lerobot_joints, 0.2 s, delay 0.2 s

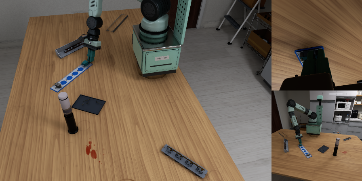R joints 51 59 26 127 -2 -4 97, 362 -130 32, 24 28 -93, -74 67 1, 6. Camera 345 1025 859, -17 -70 -70, -98 22 2
{"j1.pos": 51.1, "j2.pos": 58.6, "j3.pos": 25.6, "j4.pos": 127.1, "j5.pos": -1.7, "j6.pos": -4.3, "j7.pos": 96.8, "grip.pos": 7}

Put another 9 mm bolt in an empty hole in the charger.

{"j1.pos": 51.1, "j2.pos": 59.3, "j3.pos": 25.4, "j4.pos": 126.7, "j5.pos": -1.8, "j6.pos": -4.6, "j7.pos": 96.6, "grip.pos": 0}
